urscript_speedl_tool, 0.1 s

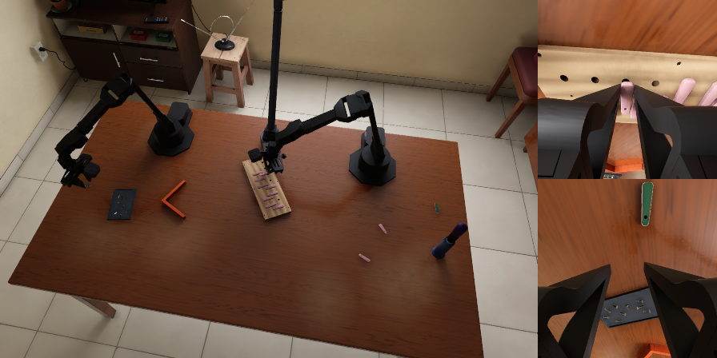R -765 1315 854, 5 100 -6, 31 4 95, 34. L -15 1354 937, -24 97 -9, 34 0 -94, 12. Camera 1395, -1 83 55, 100 1 0

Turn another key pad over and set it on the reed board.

speedl(in_tool([0.091, 0.047, -0.008, -0.09, 0.18, 0.07]), a=5) # right
rq_move(123) # right
speedl(in_tool([0.000, 0.000, 0.000, 0.00, 0.00, 0.00]), a=5) # left
rq_move(248) # left
